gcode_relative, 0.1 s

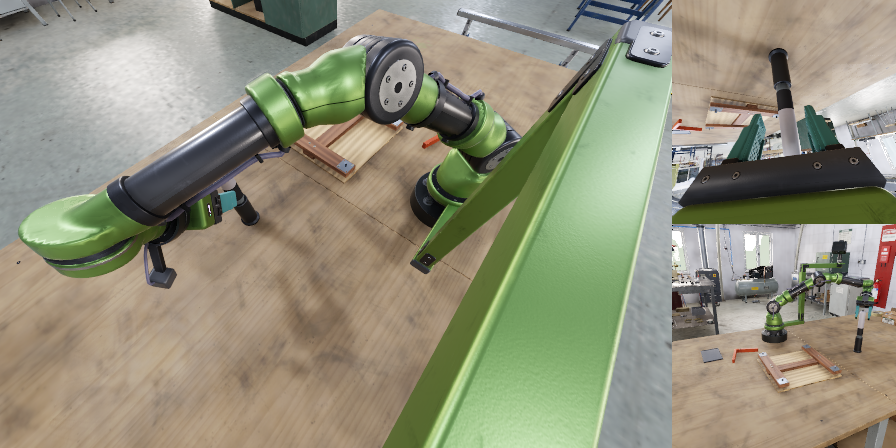R 338 403 186, 44 -51 -74, 76 65 1, 56. Camera 19 449 527, 29 -37 -88, -79 -61 0

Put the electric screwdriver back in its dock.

M2
